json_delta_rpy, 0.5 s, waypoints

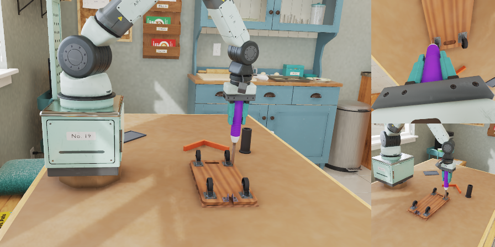R 468 3 185, 2 10 -99, -100 3 -2, 32. Camera 144 -1027 453, 14 95 -26, 99 -14 4

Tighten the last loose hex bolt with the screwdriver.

{"arm": {"position": {"x": -4.1, "y": -19.8, "z": -6.2}, "rotation": {"roll": 7.1, "pitch": -1.5, "yaw": -0.1}, "grip": 0.00}}
